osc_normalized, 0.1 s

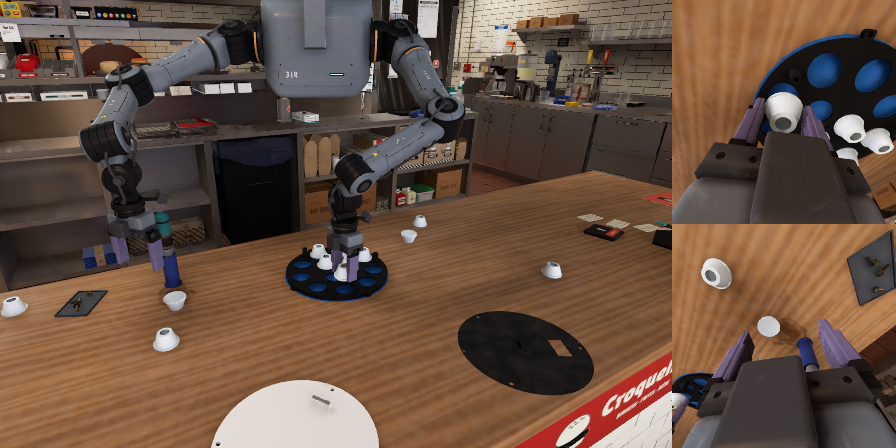R 519 -401 148, 0 0 -100, -31 -95 0, 94. L 417 87 66, 0 0 -100, -79 -61 0, 54. Base. Camera 1368 84 597, -92 -2 -38, -2 100 0

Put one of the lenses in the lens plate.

[0.000, 0.000, 0.000, 0.000, 0.000, 0.000, -1.00, 0.001, 0.003, -0.029, -0.020, -0.019, 0.000, 0.19, 0.000, 0.000, 0.000]
